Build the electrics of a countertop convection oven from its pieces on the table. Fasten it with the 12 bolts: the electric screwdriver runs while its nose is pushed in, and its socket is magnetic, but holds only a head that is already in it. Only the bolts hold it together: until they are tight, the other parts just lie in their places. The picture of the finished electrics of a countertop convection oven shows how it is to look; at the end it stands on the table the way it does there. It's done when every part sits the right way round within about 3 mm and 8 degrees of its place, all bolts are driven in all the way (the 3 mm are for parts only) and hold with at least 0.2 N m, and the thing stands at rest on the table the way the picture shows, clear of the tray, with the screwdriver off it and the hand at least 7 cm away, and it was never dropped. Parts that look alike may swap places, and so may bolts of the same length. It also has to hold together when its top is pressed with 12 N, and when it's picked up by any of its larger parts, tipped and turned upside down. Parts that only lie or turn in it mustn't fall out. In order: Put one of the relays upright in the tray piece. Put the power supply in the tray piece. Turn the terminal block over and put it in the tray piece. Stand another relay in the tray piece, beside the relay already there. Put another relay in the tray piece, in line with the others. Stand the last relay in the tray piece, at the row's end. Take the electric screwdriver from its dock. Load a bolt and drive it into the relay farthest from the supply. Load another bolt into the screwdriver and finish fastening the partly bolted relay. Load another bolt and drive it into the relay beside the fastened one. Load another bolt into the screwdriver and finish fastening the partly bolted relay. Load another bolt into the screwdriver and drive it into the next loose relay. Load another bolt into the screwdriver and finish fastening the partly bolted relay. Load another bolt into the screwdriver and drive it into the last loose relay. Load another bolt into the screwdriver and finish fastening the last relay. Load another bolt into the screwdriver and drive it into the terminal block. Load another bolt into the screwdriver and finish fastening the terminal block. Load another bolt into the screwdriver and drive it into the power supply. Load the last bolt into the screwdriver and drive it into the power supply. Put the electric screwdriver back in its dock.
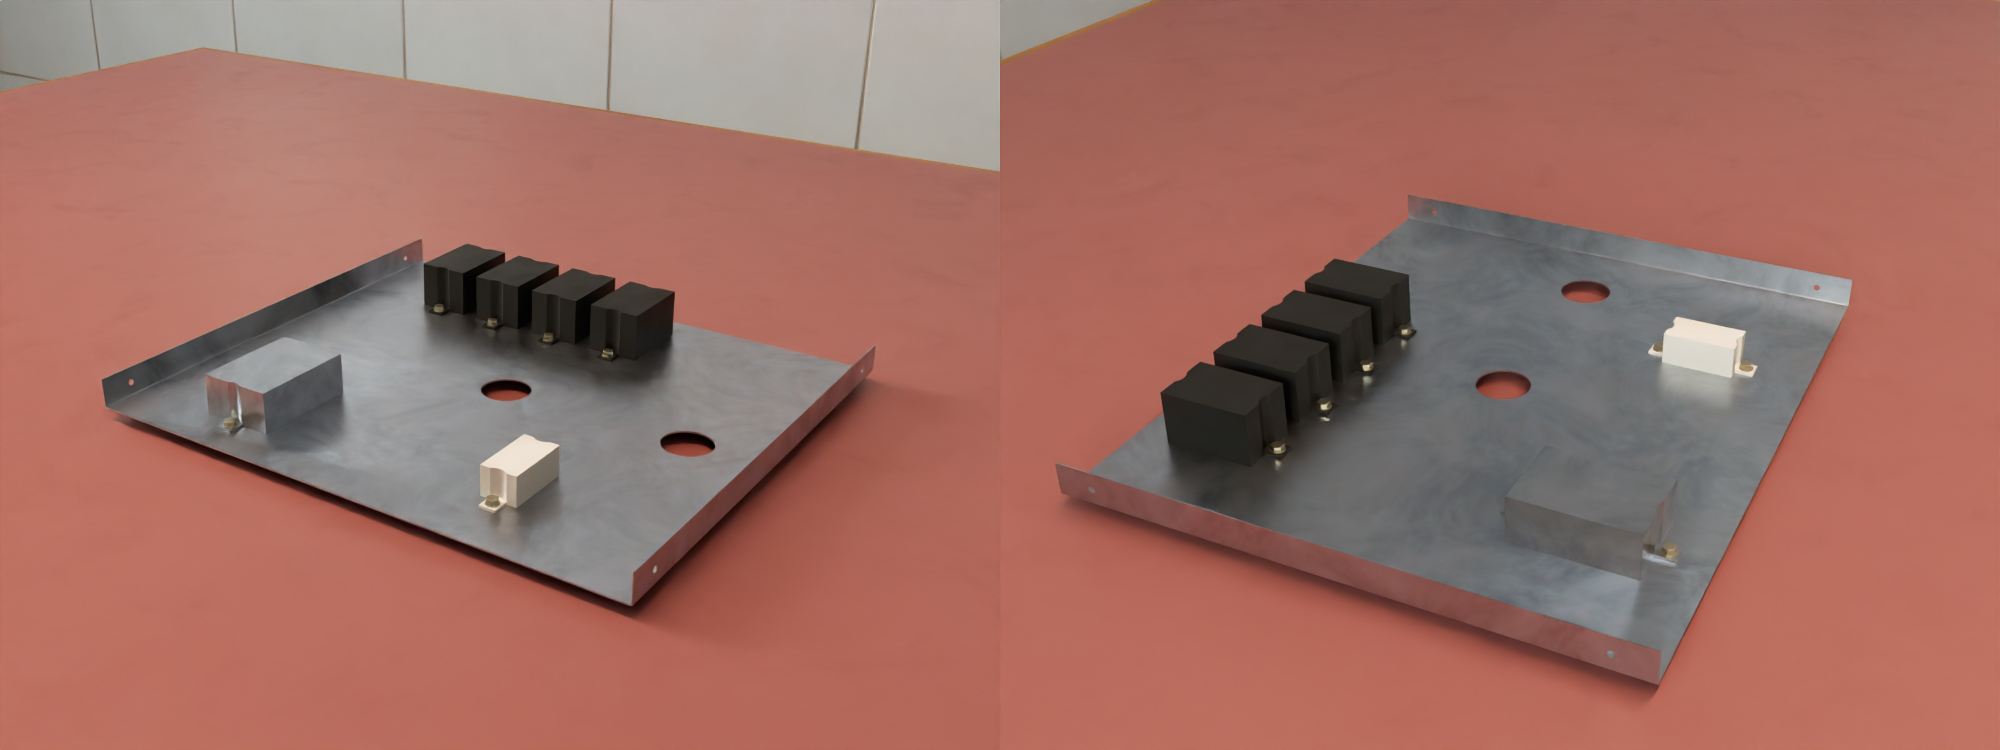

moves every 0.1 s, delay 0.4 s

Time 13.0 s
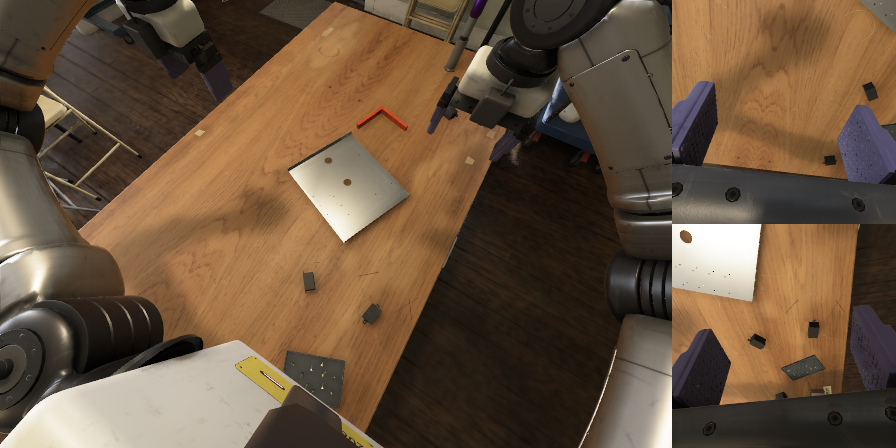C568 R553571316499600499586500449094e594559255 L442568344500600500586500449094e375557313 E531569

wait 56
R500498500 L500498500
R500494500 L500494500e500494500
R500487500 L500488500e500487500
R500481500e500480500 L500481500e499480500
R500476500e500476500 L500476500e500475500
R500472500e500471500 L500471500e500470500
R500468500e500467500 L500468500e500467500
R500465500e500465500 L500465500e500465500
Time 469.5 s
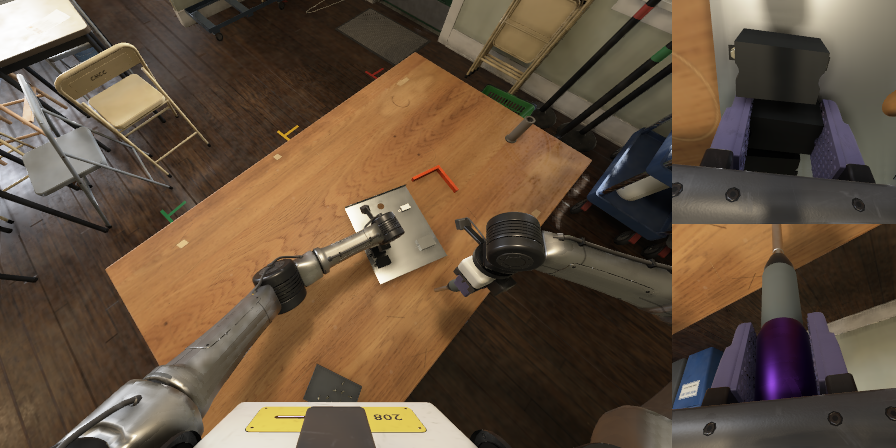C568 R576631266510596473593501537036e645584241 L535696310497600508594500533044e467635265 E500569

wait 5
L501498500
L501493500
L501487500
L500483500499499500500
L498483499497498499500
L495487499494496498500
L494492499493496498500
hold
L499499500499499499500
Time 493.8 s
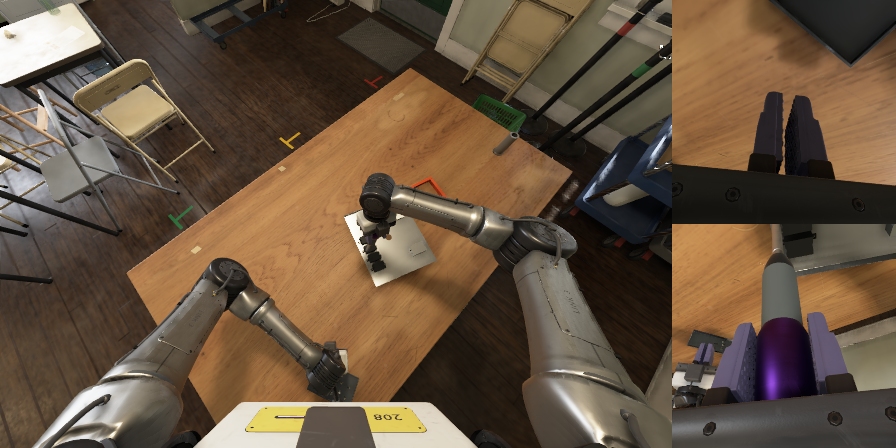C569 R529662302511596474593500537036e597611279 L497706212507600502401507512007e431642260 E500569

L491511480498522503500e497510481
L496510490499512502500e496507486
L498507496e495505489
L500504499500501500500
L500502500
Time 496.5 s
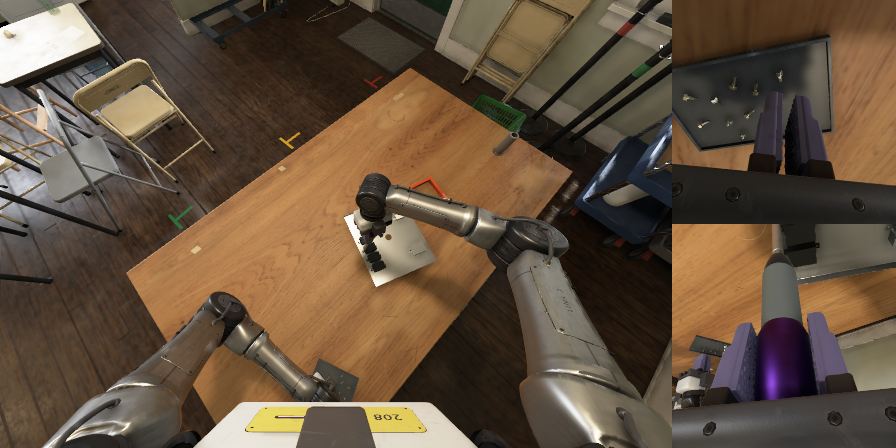C569 R528664303511596474593500537036e596611279 L490712194496600496429500570007e427651244 E500569

hold
hold
hold
hold
hold
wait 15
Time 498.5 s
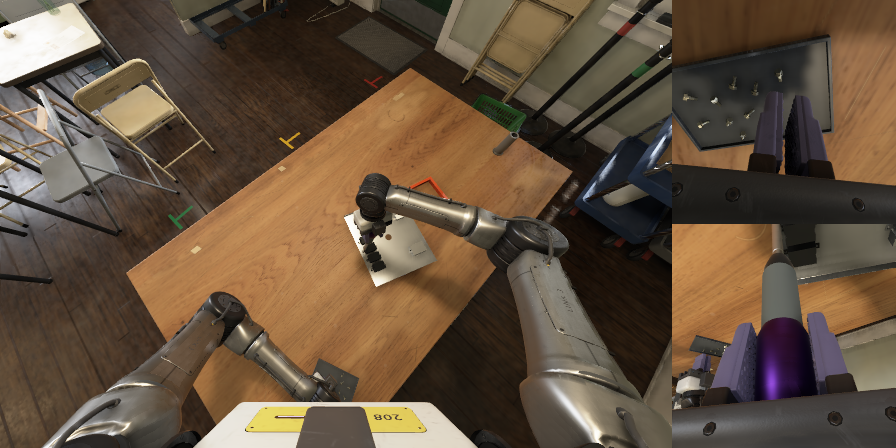C569 R528664303511596474593500537036e596611279 L490712194496600496429500570007e427651244 E500569

hold
hold
hold
hold
hold
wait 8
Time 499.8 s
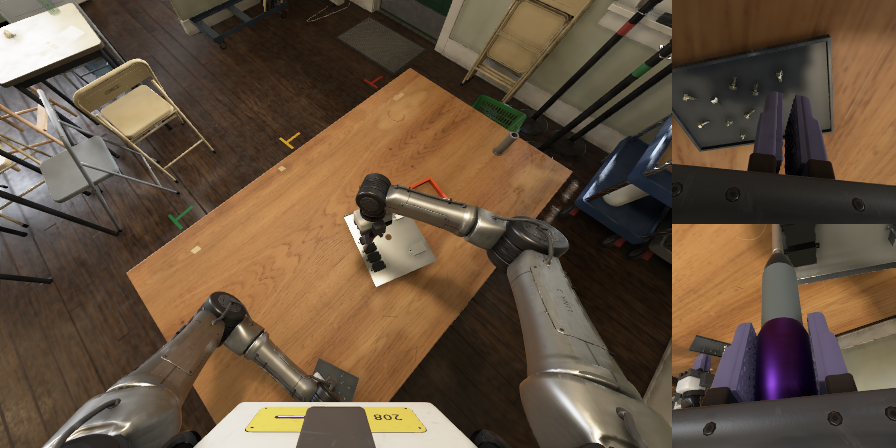C569 R528664303511596474593500537036e596611279 L490712194496600496429500570007e427651244 E500569

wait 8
L500500500500499500500
R500500500 L500499500500494500500
R500501500 L500498499501487500500
R500502500 L501498499501476501500
R499503500 L501498498502467501500
R499504500 L501499499503459501500
R499505500 L500498499503455500500
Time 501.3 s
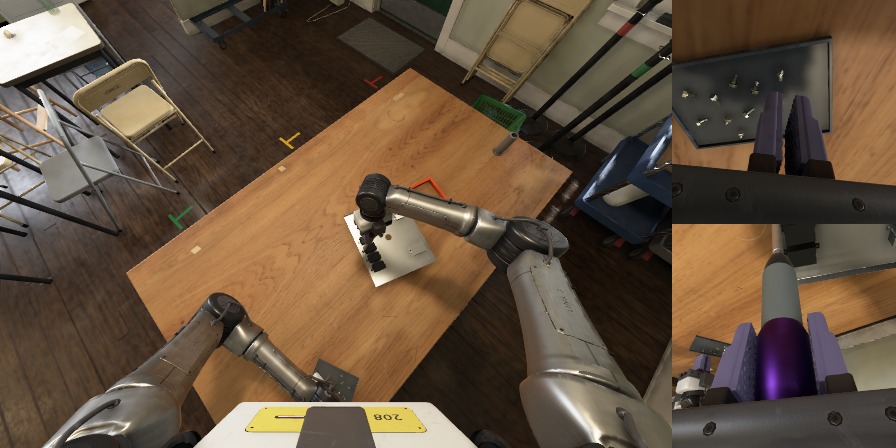C569 R528665303511596474593500537036e596611279 L490712194497600496423500564007e426651243 E500569

R499506500 L500498500502454500500
R500506500 L500498500502454500500
R501506501 L499498500502454500500
R502506501 L499498500503454500500
R501506501 L500498501503453499500
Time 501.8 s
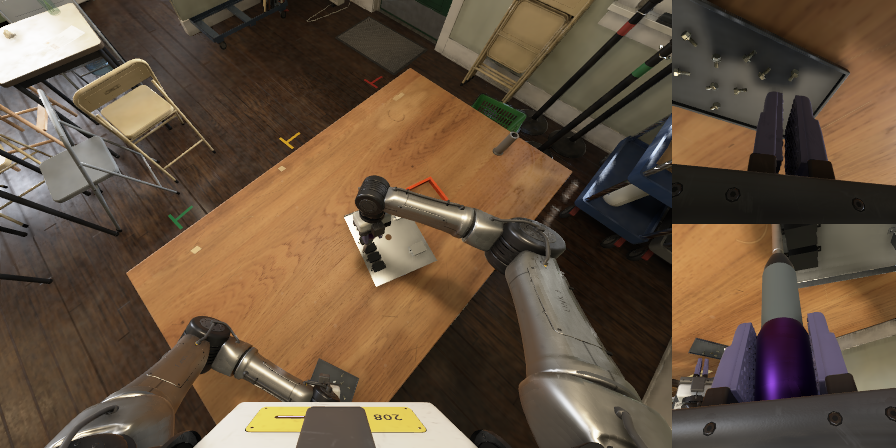C569 R528667303510596474593500537036e595613278 L490711193498600498400498497007e417655227 E500569

R500504501 L500498500502453499500
R500503501 L500497500501454499500
R500502501 L499498500502454499500
L500498500502454499500
R500500500 L500498499501454498500
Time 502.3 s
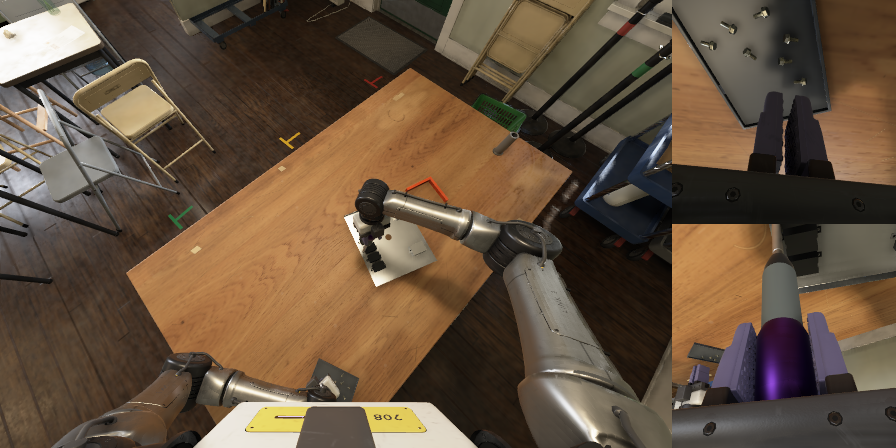C569 R528671303511596474593500537036e595614278 L490710194499600500436500423007e410655207 E500569

L500498500501454498500e499494466
L500498500501454498500
L500497500501454498500
L500498500501454498500
L500499500501456498500e506491468
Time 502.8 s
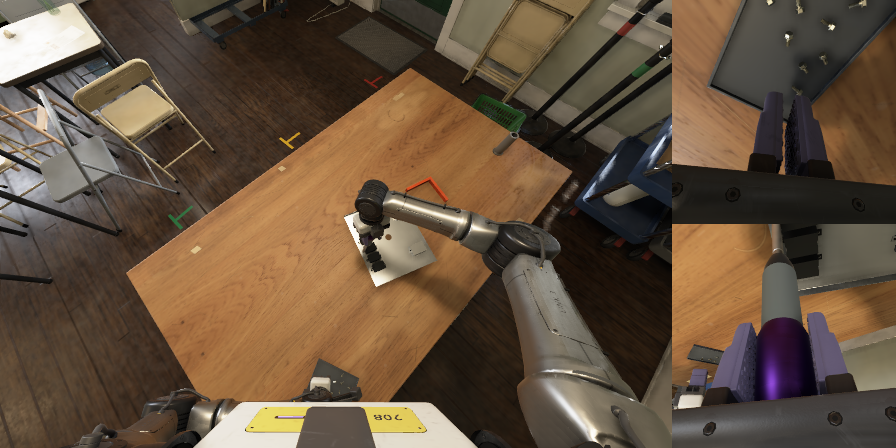C569 R528672303510596474593500537036e595614278 L490709194501600502523502403007e408653188 E500569

L500501500501460498500
L500505500501469498500
L500508500500479499500
L500509501500489500500
L501507500500496500500
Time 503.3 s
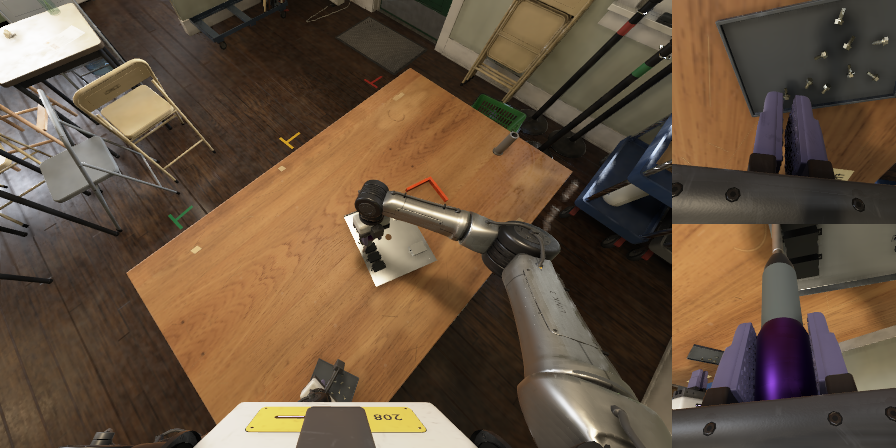C569 R529672304511596474593500537036e595614278 L490708194502600504581501441007e411648171 E500569

hold
L500501500
hold
hold
hold
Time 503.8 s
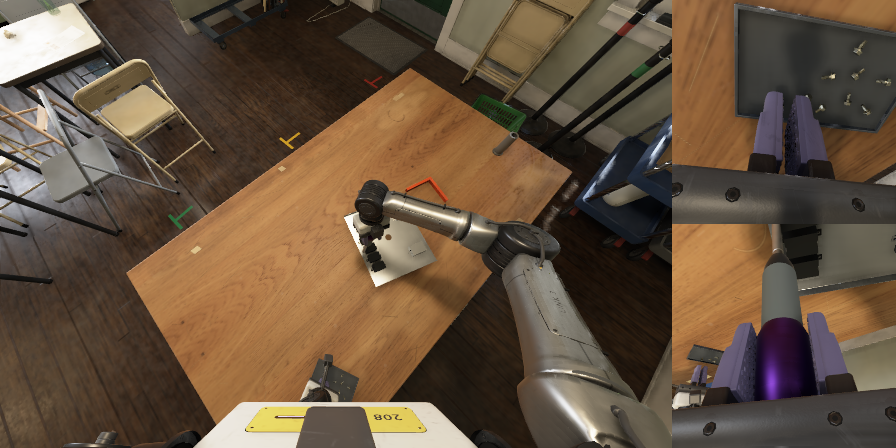C569 R529672303511596474593500537036e595614277 L490712193502600505591500459007e413647166 E500569

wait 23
R500500501
R501500501
R501501501
hold
hold
hold
hold
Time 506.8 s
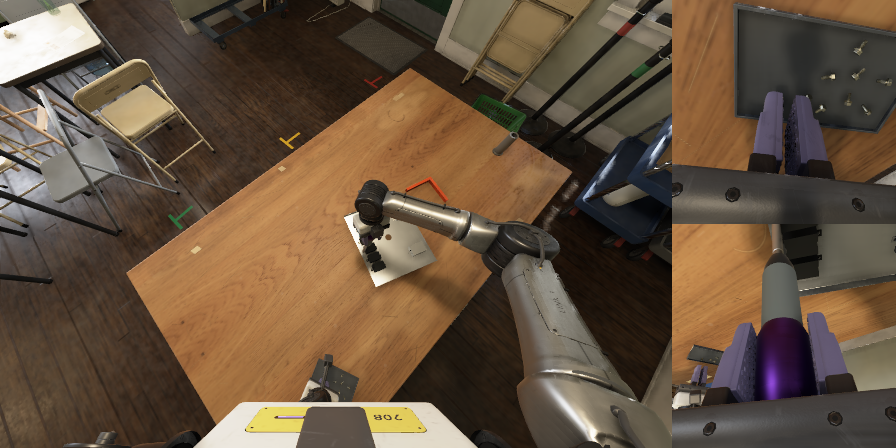C569 R529672304510596474593500537036e595614277 L490712193502600505591500459007e413647167 E500569

hold
R500500500
R500501501
R500501501
hold
R500500500
hold
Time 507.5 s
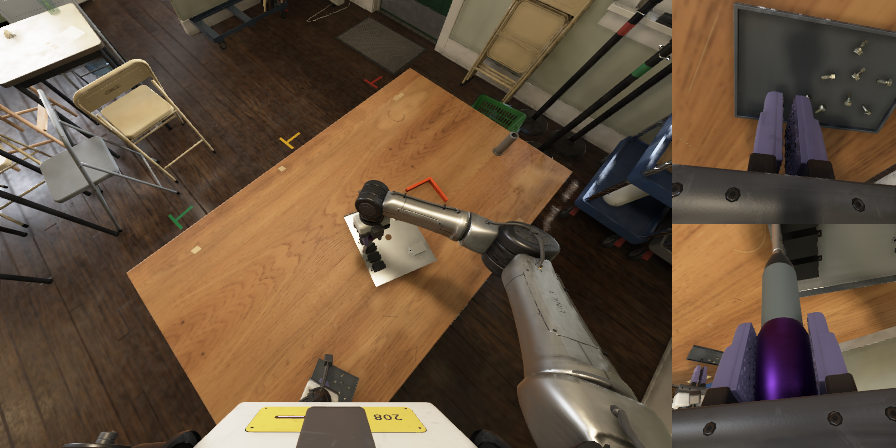C569 R529673304510596474593500537036e595615277 L490712193502600505591500459007e413647167 E500569

hold
hold
hold
hold
hold
hold
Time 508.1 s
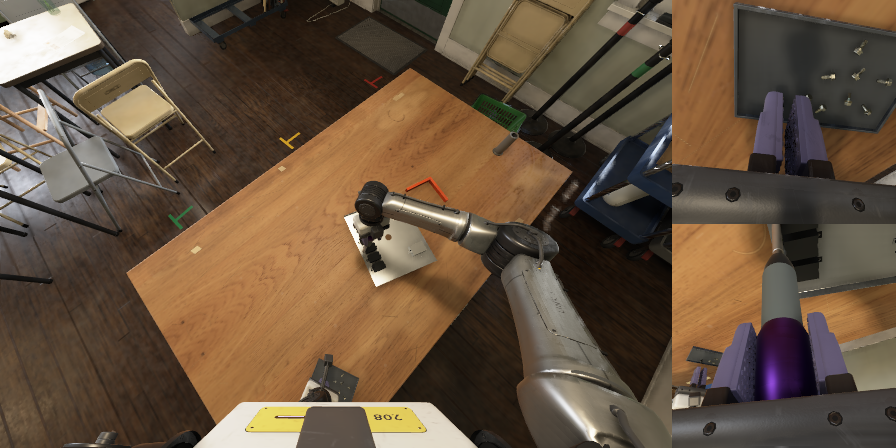C569 R529673304510596474593500537036e595615277 L490712193502600505591500459007e413647167 E500569

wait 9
R500501501
R500504500
R500506500
R500507500
hold
hold
R501505499
hold
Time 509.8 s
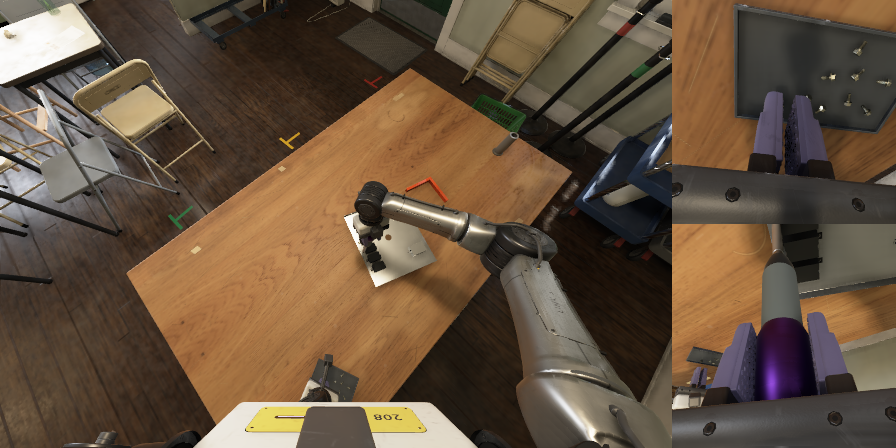C569 R529675304511596473593500537036e594616277 L490712193502600505591500459007e413647166 E500569

hold
hold
hold
R501506499
hold
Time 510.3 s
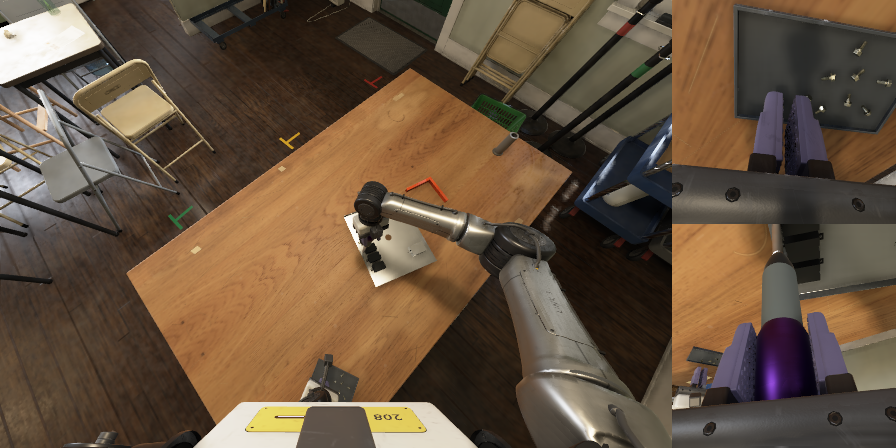C569 R528675304510596473593501537036e594616277 L490712194502600505591500459007e413647166 E500569

R501505499
hold
hold
hold
R501506499
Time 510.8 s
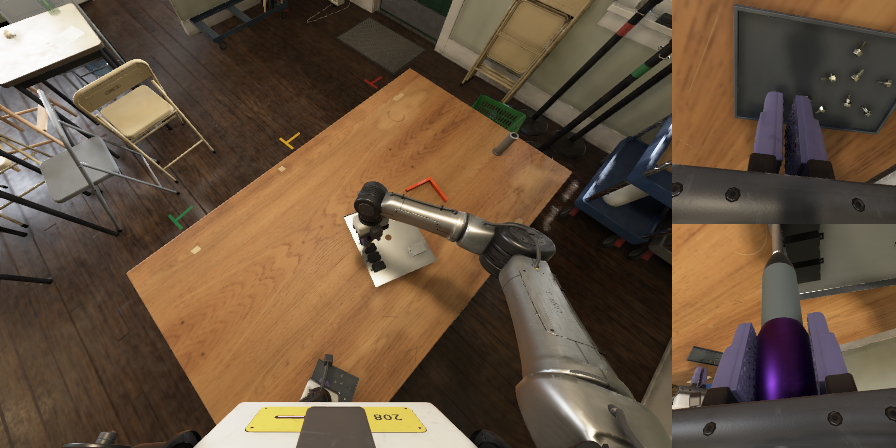C569 R528675304510596473593501537036e594616277 L490712194502600505591500459007e413647166 E500569

hold
hold
hold
hold
hold
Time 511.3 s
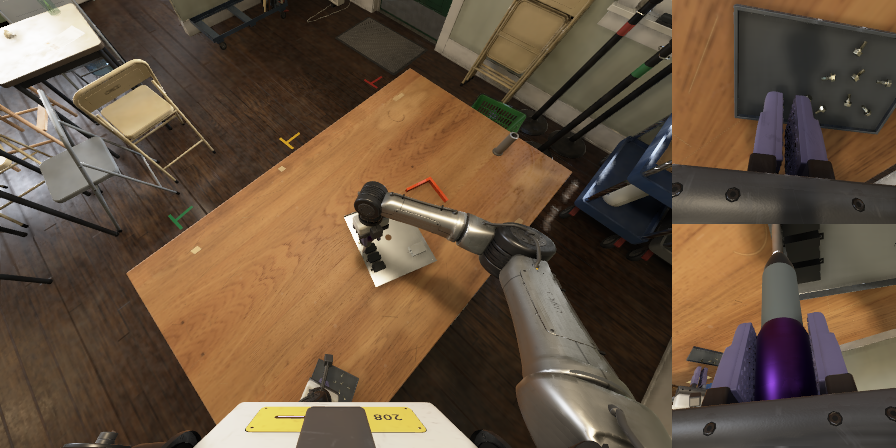C569 R528675304510596473593501537036e594616277 L490712194502600505591500459007e413647166 E500569

R501505499
hold
R501506499
hold
hold
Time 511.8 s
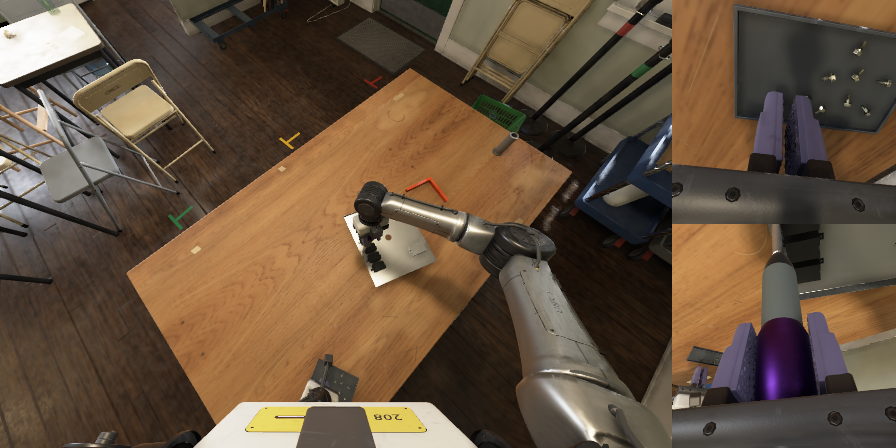C569 R528675304510596473593501537036e594616277 L490712194502600505591500459007e413647166 E500569

hold
R501505499
hold
hold
R501506500
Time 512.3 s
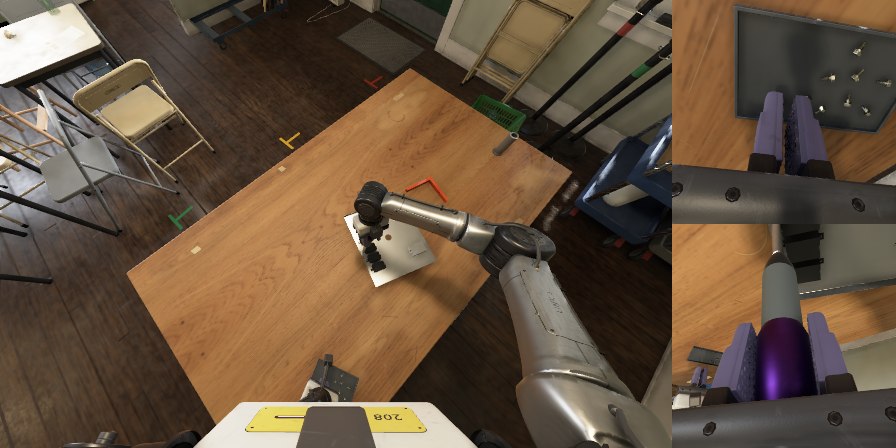C569 R528675304510596473593501537036e594616277 L490712194502600505591500459007e413647166 E500569

hold
hold
hold
hold
hold
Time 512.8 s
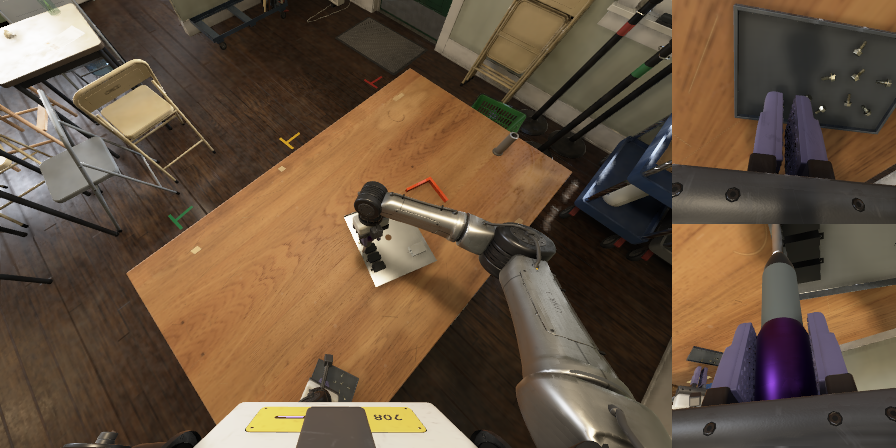C569 R528675304510596473593501537036e594616277 L490712194502600505591500459007e413647166 E500569

hold
hold
hold
Re489548467
hold
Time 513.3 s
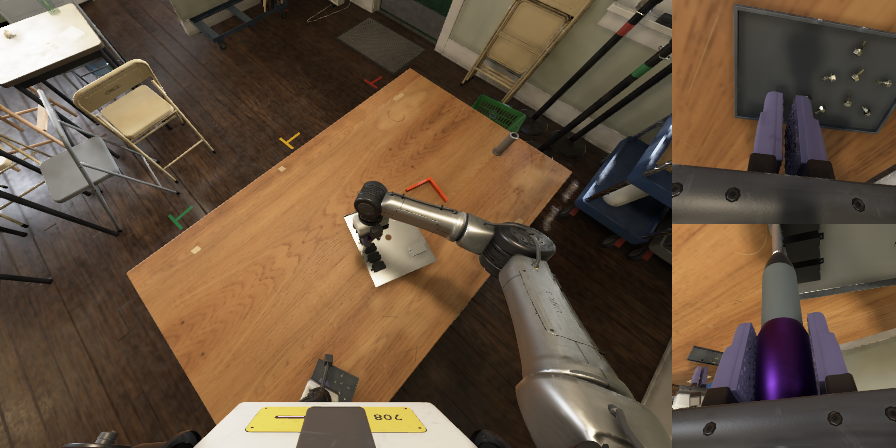C569 R528675304510596473593501537036e594616277 L490712194502600505591500459007e413647166 E500569

hold
hold
hold
hold
hold
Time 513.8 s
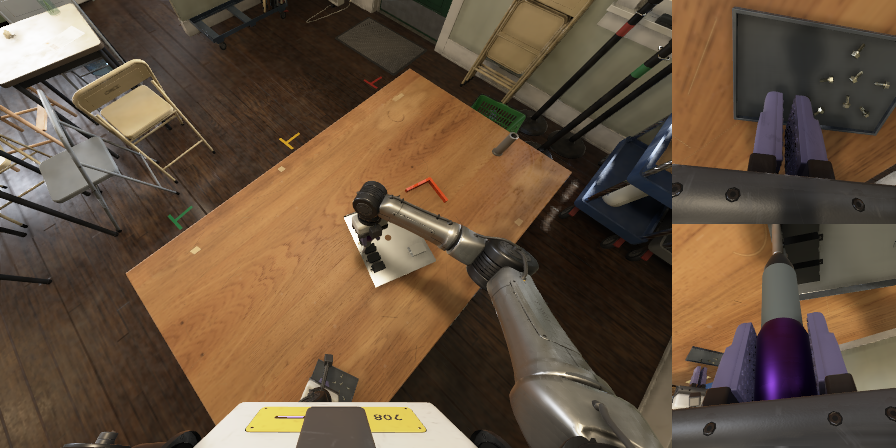C569 R528675304511596473593500537036e590627270 L489712193502600505591500459007e413647166 E500569

hold
hold
hold
hold
hold
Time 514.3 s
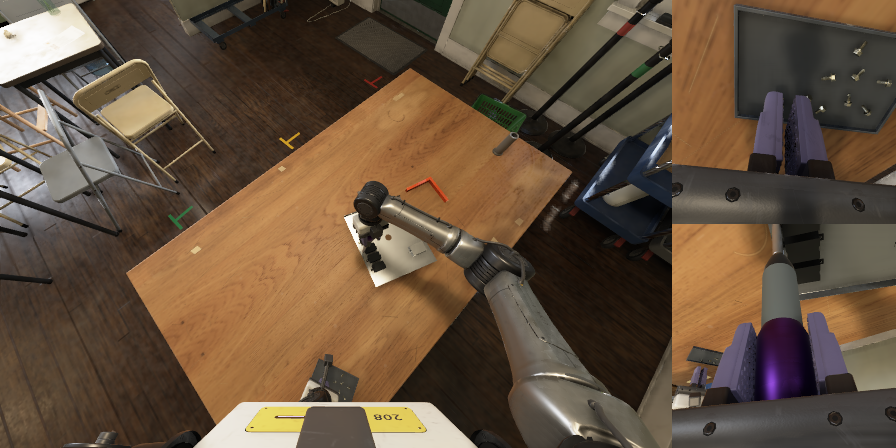C569 R528675304510596473593501537036e590627270 L490712194502600505591500459007e413647166 E500569

hold
hold
hold
hold
hold
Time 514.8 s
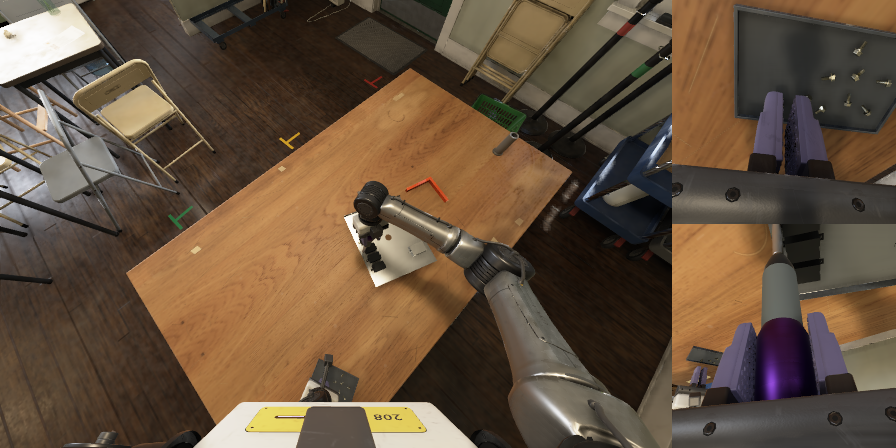C569 R528675304510596473593501537036e590627270 L490712194502600505591500459007e413647166 E500569

hold
hold
hold
hold
R500505498
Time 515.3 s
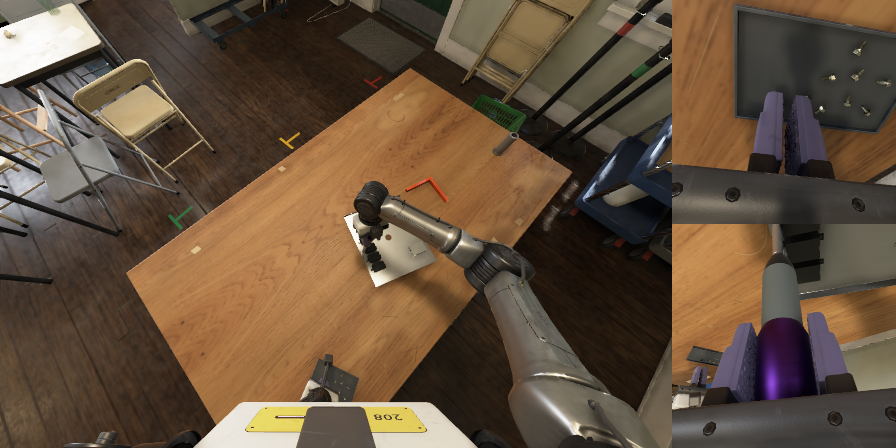C569 R528675304510596473593501537036e590627270 L490712194502600505591500459007e413647166 E500569

R499501499
R499500500e502497501
R500499500
R500498499e504493504
R501497499
